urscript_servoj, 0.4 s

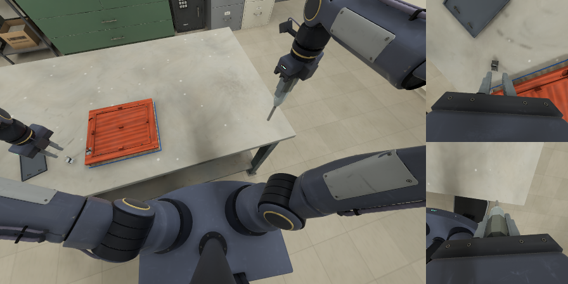R joints -47 0 -45 97 -20 84 -17, 373 -290 307, 0 1 -100, 37 -93 -1, 34. L joints 58 32 20 78 -29 61 37, 394 576 86, 0 0 -100, 92 -39 0, 23. Torso joints 454. Base. Camera 35 -9 688, 45 -7 -89, -16 -99 0
servoj([-0.8183, 0.0087, -0.7811, 1.6874, -0.3424, 1.4698, -0.3013]) # right
rq_move(176) # right
servoj([1.0074, 0.5570, 0.3496, 1.3627, -0.5085, 1.0580, 0.6529]) # left
rq_move(201) # left
set_torso([0.454])
set_base([0.000, 0.000, 0.0000])

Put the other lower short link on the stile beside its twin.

servoj([-0.8193, 0.0077, -0.7801, 1.6852, -0.3431, 1.4732, -0.3004]) # right
rq_move(253) # right
servoj([1.0023, 0.6366, 0.3174, 1.3726, -0.5369, 0.9711, 0.6573]) # left
set_base([0.000, 0.000, -0.0003])
